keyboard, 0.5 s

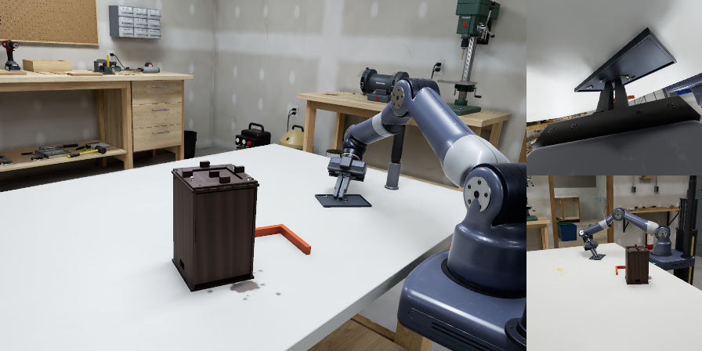R 252 417 1229, -31 68 -66, 90 -1 -43, 6. Base. Camera 436, 2 29 96, 100 -6 0

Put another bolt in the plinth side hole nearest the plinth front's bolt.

> a15 r34 s24 i2 q5 l1 x6
